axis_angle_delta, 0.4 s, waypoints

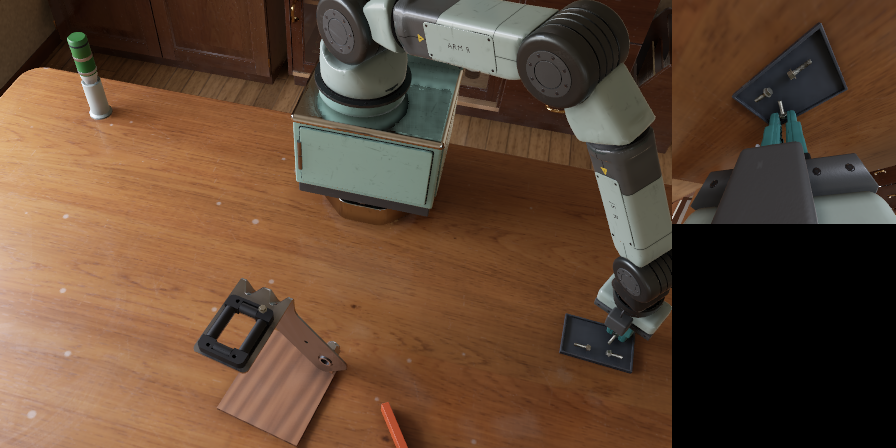R 218 469 22, -21 12 -97, -51 -86 0, 11. Camera 923 170 1002, -62 -16 -77, -26 96 1

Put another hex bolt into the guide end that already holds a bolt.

position: 0.5 -1.7 2.7; rotation: 0.14 0.23 -0.96 2.6; gripper: 0.0
